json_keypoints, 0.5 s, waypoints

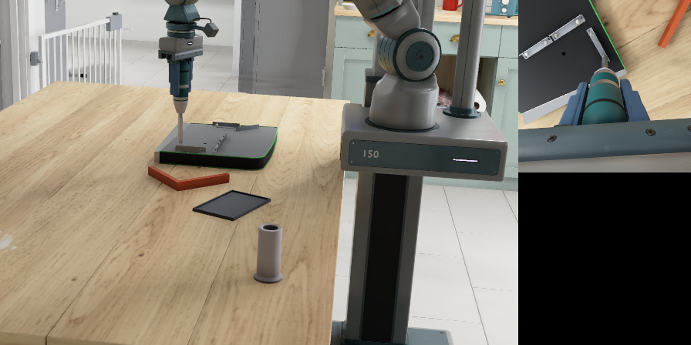R 31 -507 177, 0 1 -100, 91 -42 0, 36. Base. Camera 1964 -152 581, -95 -8 -29, -10 99 4
{"arm": {"points": [30.9, -507.5, 296.7, 5.8, -494.8, 176.7, 56.6, -518.5, 176.6]}, "base": [0.0, 0.0, 0.000]}

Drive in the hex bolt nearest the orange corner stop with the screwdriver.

{"arm": {"points": [31.9, -505.3, 289.4, 11.7, -494.4, 169.4, 53.5, -514.0, 169.4]}, "base": [0.0, -0.1, 0.000]}
